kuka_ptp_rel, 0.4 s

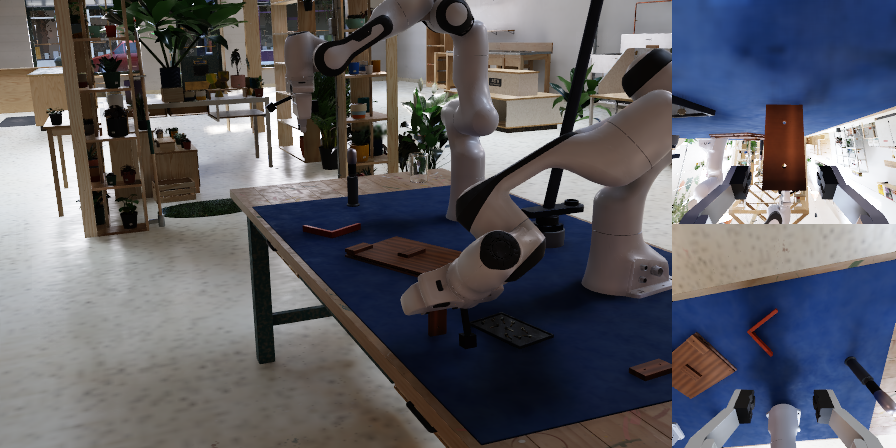R joints 0 -1 -10 120 0 61 0, 591 -454 330, 0 0 -100, -17 -99 0, 50. L joints -80 58 56 118 -3 51 -116, 572 468 68, 1 -77 -64, 100 1 0, 56. Camera 1181 1678 610, -30 -92 -26, -95 32 -3

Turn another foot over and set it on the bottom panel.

L: PTP_REL {A1 0.10, A2 0.01, A3 0.02, A4 0.27, A5 0.02, A6 -0.34, A7 0.08}
L: GRIP(50.3)
